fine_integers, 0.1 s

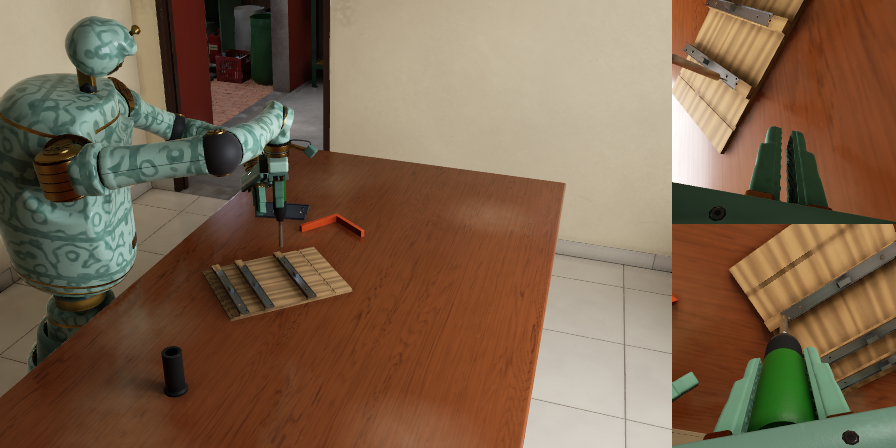R 522 11 185, 1 0 -100, 1 -100 0, 34. L 472 168 80, 6 -71 -70, -51 58 -63, 7. Base. Camera 504 -1623 937, 9 89 -45, 100 -10 1
52242,1129,18502,-31414,-133,-138,3368,47180,16847,8019,7724,-26535,11403,686,0,0,0

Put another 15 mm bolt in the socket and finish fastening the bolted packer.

52204,1117,18603,-31418,-135,-140,0,48540,19521,7690,4928,-29004,9475,843,2,5,3
